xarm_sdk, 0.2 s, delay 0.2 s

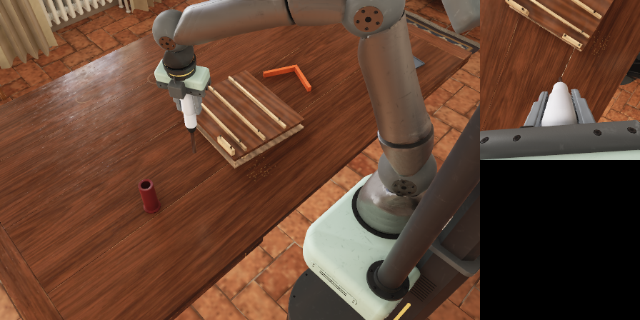R 490 232 295, 7 -10 -99, -87 -50 -1, 34. Base. Camera -118 625 963, 47 -43 -77, -68 -74 0
arm.set_servo_cartesian([490.0, 232.5, 294.9, -179.7, -7.0, -60.3])
arm.set_gripper_position(266)
base.move(0.0, 0.0, 0.0)

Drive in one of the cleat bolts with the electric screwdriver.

arm.set_servo_cartesian([481.3, 145.5, 284.9, -179.9, -7.1, -60.3])
arm.set_gripper_position(188)
